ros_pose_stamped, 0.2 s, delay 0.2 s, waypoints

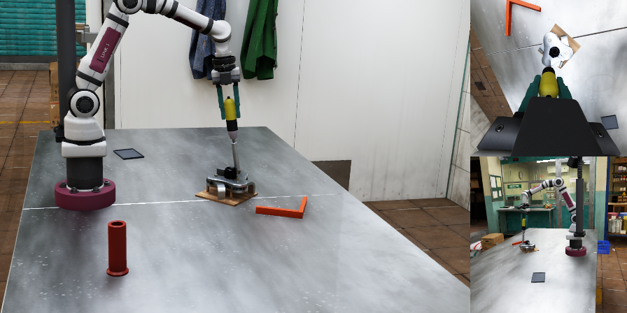R 429 33 1001, 15 -4 -99, -95 26 -16, 33. Camera -17 -1705 1391, 25 93 -28, 97 -25 4
pose: {position: {x: 0.4295, y: 0.0333, z: 1.0013}, orientation: {x: -0.604, y: 0.793, z: -0.061, w: 0.051}}
gripper: {position: 0.0329}

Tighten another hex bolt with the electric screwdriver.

pose: {position: {x: 0.4299, y: 0.0340, z: 1.0002}, orientation: {x: -0.604, y: 0.793, z: -0.060, w: 0.055}}
gripper: {position: 0.0000}
